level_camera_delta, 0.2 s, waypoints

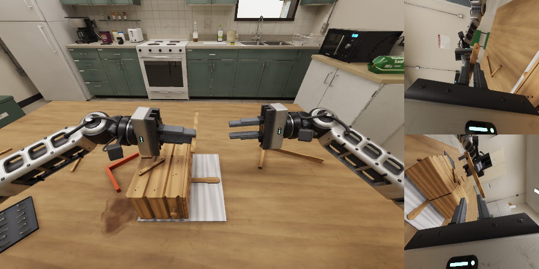R 84 232 310, -99 12 3, -11 -98 16, 24. L -27 219 267, 100 10 -3, -9 99 5, 10. Base. Camera 480, 0 62 78, 100 0 0

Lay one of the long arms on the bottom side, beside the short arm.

R539523517475506481500 L483511495511502522490 B500500500
